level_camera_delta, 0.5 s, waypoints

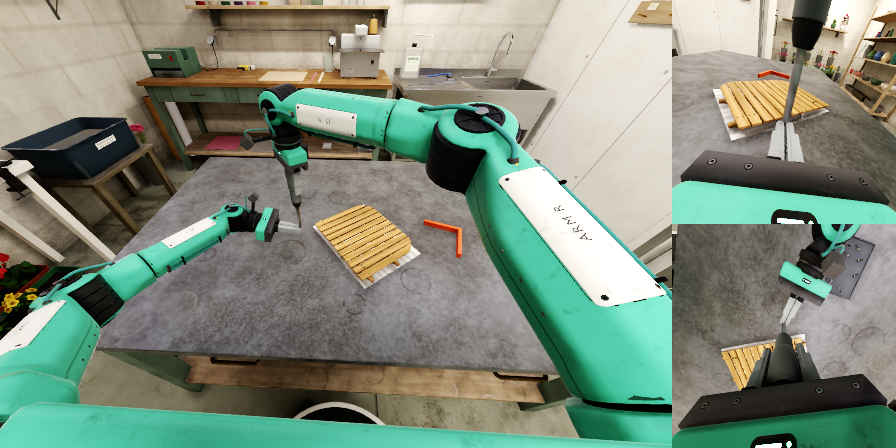R -115 356 520, 0 100 0, -53 0 85, 34. L -125 522 519, 98 19 -5, -5 0 -100, 1. Base. Camera 600, 0 69 72, 100 0 0

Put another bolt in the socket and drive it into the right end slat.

R499500501501603500490 L499499501500500500499
